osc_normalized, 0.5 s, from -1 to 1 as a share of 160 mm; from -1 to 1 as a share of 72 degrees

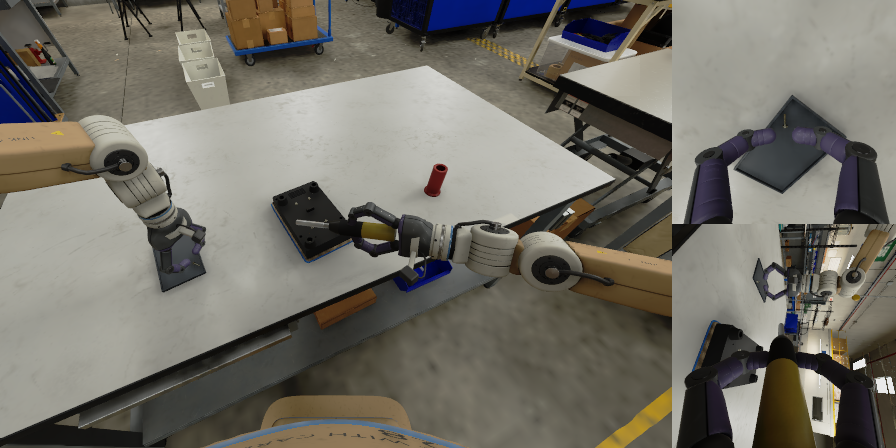R 422 -23 171, 33 93 -17, 6 16 99, 22, tips 0 -21 129, 0 18 131. L 445 333 26, 0 1 -100, -95 33 0, 16, tips 0 17 130, 0 -16 131. Base. Head 0 50. Camera 102 0 566, 64 0 -77, 0 -100 0

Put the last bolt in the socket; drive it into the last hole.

[-0.106, 0.302, -0.075, 0.130, -0.053, -0.045, 0.88, 0.000, 0.000, 0.000, 0.000, 0.000, 0.000, 0.000, 0.005, -0.002, 0.000, 0.000, 0.000, 0.73, 0.000, 0.000, 0.000, 0.000, 0.000, 0.000, 0.000, 0.000, 0.000, 0.000, 0.000]
